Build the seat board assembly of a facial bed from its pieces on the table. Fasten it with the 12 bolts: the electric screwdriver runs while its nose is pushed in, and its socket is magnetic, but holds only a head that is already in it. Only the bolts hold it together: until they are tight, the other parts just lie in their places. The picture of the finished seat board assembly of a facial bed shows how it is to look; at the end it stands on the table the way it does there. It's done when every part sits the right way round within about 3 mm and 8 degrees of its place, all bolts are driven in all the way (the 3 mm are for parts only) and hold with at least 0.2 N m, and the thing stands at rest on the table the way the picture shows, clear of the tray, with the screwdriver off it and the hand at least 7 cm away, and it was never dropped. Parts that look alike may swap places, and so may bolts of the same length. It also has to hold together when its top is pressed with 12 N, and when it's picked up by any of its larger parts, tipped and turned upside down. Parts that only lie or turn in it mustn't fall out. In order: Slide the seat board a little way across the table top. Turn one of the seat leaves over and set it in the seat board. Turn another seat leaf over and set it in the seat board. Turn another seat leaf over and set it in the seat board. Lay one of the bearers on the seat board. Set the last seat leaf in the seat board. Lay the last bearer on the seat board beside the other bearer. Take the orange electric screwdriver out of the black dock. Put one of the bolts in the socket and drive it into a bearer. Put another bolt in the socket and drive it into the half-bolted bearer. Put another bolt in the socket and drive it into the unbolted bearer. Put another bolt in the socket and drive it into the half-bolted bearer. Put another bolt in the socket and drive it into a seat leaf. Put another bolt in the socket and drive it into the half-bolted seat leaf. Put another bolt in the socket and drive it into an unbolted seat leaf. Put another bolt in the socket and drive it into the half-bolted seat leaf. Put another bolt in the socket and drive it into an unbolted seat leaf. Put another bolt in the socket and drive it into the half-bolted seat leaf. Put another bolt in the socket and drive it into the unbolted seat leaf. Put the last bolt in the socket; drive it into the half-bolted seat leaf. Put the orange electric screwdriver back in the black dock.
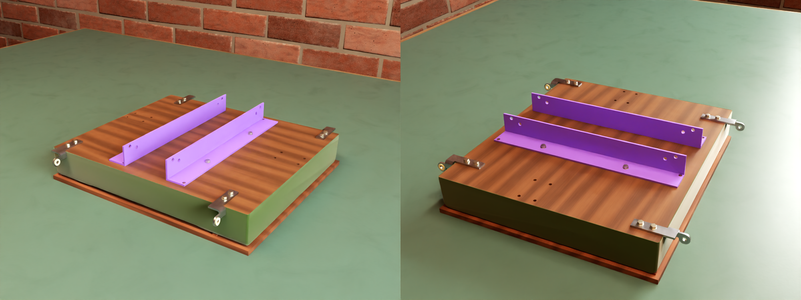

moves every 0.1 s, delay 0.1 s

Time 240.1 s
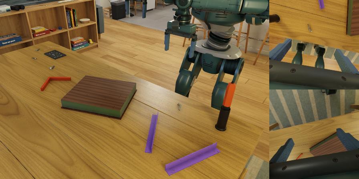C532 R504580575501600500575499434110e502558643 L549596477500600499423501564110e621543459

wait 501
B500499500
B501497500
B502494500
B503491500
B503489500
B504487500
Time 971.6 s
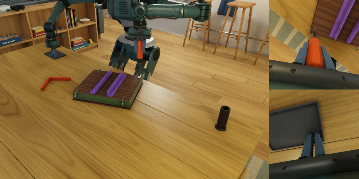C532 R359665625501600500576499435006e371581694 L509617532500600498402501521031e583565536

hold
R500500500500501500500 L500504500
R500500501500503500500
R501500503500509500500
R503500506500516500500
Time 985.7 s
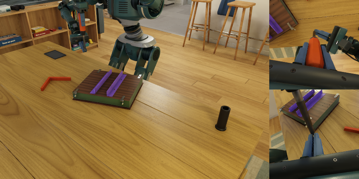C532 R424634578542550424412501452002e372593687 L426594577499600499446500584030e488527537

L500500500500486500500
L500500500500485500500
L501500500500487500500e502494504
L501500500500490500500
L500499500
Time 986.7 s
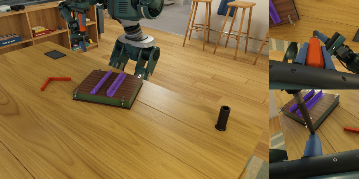C532 R424634578542551424412500452000e372593687 L426594577499600499427500568030e489525538

hold
hold
hold
hold
hold
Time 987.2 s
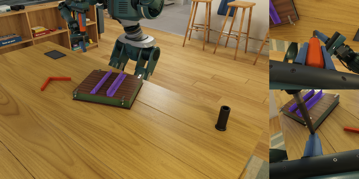C532 R424634578542550424412501452000e372593687 L426594577499600499427500569030e488525538

hold
L500500500
L500499500
hold
L500500500
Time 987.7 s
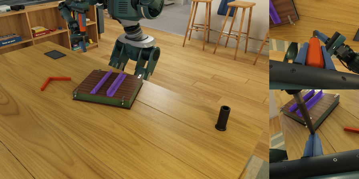C532 R424634578542550424412501452000e372593687 L426594577499600499427500569030e489525538

L500500500
L500499500
R501500500500500500514
R500500500500500500507
R500500500500500500503
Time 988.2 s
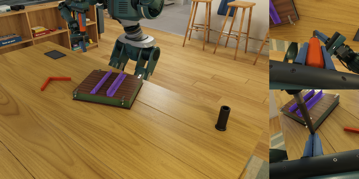C532 R424634578542550424412500452004e372593687 L426594577499600499427500569030e489525538

hold
hold
L500497500
R500500501 L500495500
R499499502 L500492500
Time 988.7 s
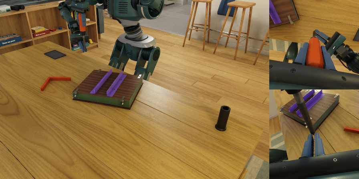C532 R424634578542550424412500452005e372593687 L426594577499600499427500569030e489525538

R497497504 L500491501
R495495508 L500492501
R494494510 L500494500
R495494509
R497495506
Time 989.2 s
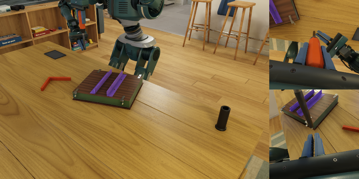C532 R421632581542550424412501452005e372590691 L426590577499600499427500569030e489524538

hold
hold
hold
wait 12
L504500498
L511501494500498500500
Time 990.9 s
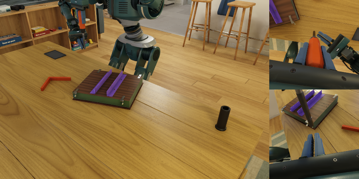C532 R421631582542550424412500452005e372588692 L426590577499600499427500569030e489524538

R500500500 L521503488500496500500
L532505482500494500500e531496484
L539507477500492500500
L542507476500492500500
L542508475500492499500e545503483
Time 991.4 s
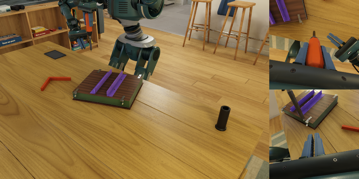C532 R421631582542550424412500452005e372588692 L439593569499600499421500562030e502523531

L542507473500492499500
L543507474500492499500
L543507475500491499500e550509491
L544506475500491500500
L543505475500492500500
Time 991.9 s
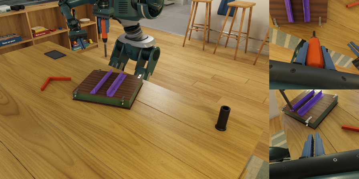C532 R421631582542550424412501452005e372588692 L463598555499600499413500549030e529528523

L543506474500492499500e554519501
L543507474500492499500
L544507474499491499500
L545507473499491499500
L544509474500492499500
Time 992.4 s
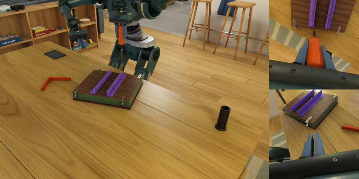C532 R421631582542550424412501452005e372588692 L486602541499600499406500534030e559541524

L542509475500493500500
L535511479500494500500
L525513485500495499500
L515513491
L506510495499499499500
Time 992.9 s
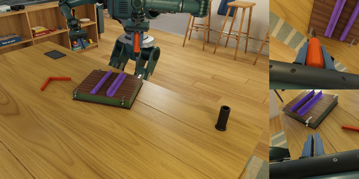C532 R421631582542550424412500452005e372588692 L506608529499600499402500522030e581560533

L501506498
L500502500500500500500
L500499500
hold
hold
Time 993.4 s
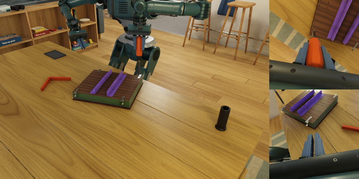C532 R421631582542550424412500452005e372588692 L508611528500600499402500521030e582563534

hold
hold
hold
hold
hold
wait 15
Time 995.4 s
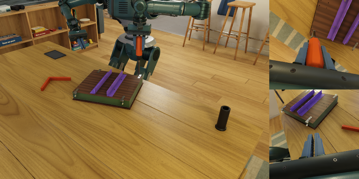C532 R421631582542550424412500452005e372588692 L508611528500600498402500521030e582562534

hold
hold
hold
hold
hold
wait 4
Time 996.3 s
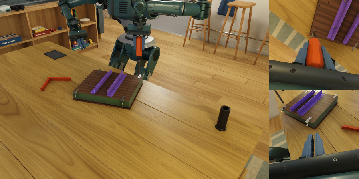C532 R421631582542550424412500452005e372588692 L508611528500600498402500521030e582562534

hold
L500501501
L500503502
L501505503
L501506503
L501505502
L500504501
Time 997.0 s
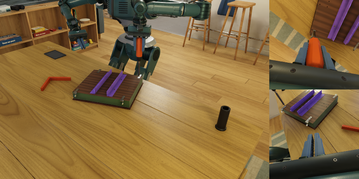C532 R421631582542550424412500452005e372588692 L508614529500600498402500521030e582563535

hold
L499501500
hold
L500502500
hold
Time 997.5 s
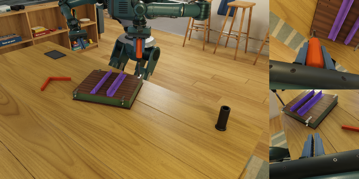C532 R421631582542550424412500452005e372588692 L508615529500600499402501521030e582563535

hold
hold
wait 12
L500500500
L500501500
L500501500
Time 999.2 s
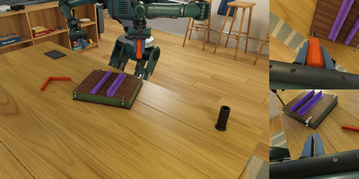C532 R421631582542550424412500452005e372588692 L508616529500600499402500521030e583564535

L500501500
hold
L501501501
hold
L500501500
L500501500
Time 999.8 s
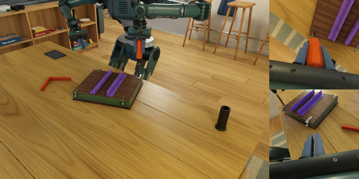C532 R421631582542550424412500452005e372588692 L508616529500600498402500521030e583564535

hold
hold
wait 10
L500502500
L500503500
L500504500
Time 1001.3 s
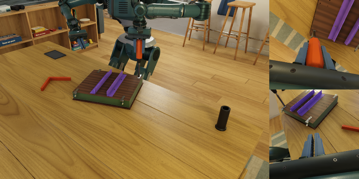C532 R421631582542550424412500452005e372588692 L508616529500600498402500521030e583564535

L500505500
L500505500
L500505500
hold
hold
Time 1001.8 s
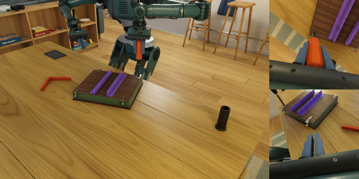C532 R421631582542550424412500452005e372588692 L508617529500600498402501521030e582564535

hold
hold
L501504500
hold
hold
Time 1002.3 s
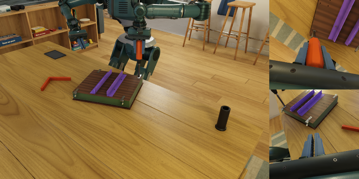C532 R421631582542550424412500452005e372588692 L508617529500600498402500521030e583564535

L500505499
hold
hold
hold
hold
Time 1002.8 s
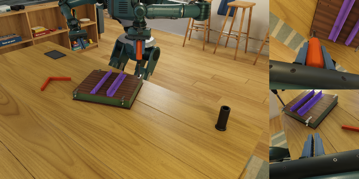C532 R421631582542550424412500452005e372588692 L508617529500600499402500521030e583564535

hold
hold
hold
hold
hold
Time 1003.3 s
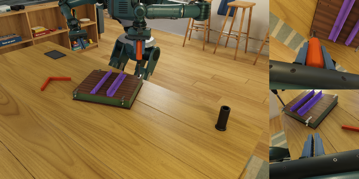C532 R421631582542550424412500452005e372588692 L508617529500600499402500521030e583564535

hold
hold
hold
hold
hold
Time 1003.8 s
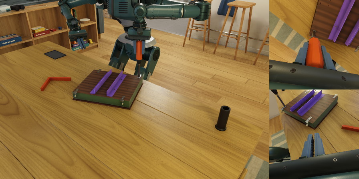C532 R421631582542550424412500452005e372588692 L508617529500600499402500521030e583564535

hold
hold
hold
hold
hold
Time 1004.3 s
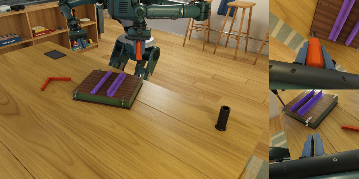C532 R421631582542550424412500452005e372588692 L508618529500600499402500521030e583564535

hold
hold
hold
hold
hold
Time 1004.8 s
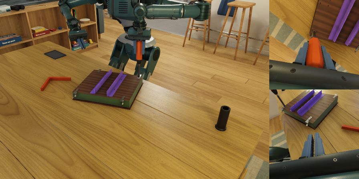C532 R421631582542550424412500452005e372588692 L508618529500600499402500521030e583564535

hold
hold
hold
hold
hold
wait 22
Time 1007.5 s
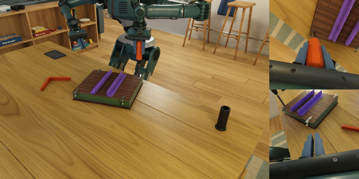C532 R421631582542550424412500452005e372588692 L508618529500600499402500521030e583564535

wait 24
L500502500
L500501500
L501498500
L501494500
L501488500
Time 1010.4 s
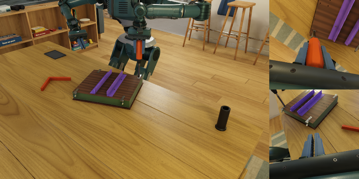C532 R421631582542550424412500452005e372588692 L508617529500600499402500521030e583564535

L500479500
L499471500
L500467500
L500470500
L499477500
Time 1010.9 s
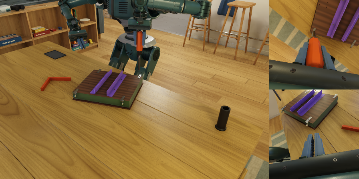C532 R421631582542550424412500452005e372588692 L508604529500600498402500521030e582562534

L499486500
hold
hold
hold
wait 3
B500503500
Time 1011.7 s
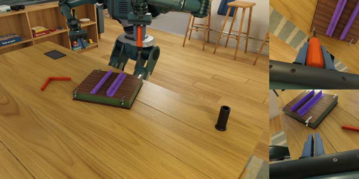C532 R421631582542550424412500452005e372588692 L508599529500600498402500521030e581560534

B500507500
B500512500
B500516500
B500521500
B500525500
